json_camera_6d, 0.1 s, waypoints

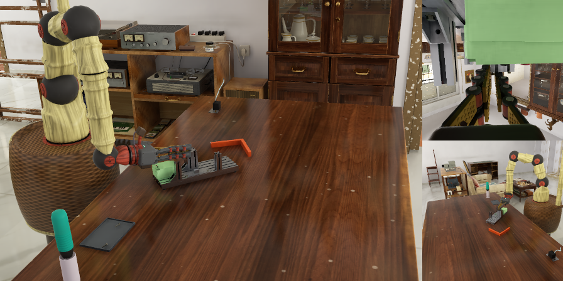R -90 33 1742, 88 -7 47, -47 -29 83, 6. Base. Camera 809, -4 -92 -39
{"arm": {"position": [-0.090, 0.033, 1.742], "rotation": [-0.077, 0.953, 0.293, -0.471, -0.294, 0.832], "gripper": 0.006}, "base": [0.000, 0.000, 0.000]}

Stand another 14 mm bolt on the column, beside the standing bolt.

{"arm": {"position": [-0.090, 0.033, 1.742], "rotation": [-0.076, 0.953, 0.292, -0.470, -0.292, 0.833], "gripper": 0.012}, "base": [0.000, 0.000, 0.000]}
